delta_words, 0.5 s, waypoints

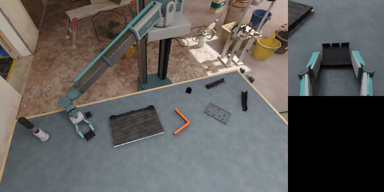R -375 890 411, 58 50 -65, -73 -3 -68, 59. Base. Camera 909, -2 79 61, 100 3 0

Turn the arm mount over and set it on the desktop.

R right 7 up 34 near 3 tipaway 13 tipleft 9 close 3
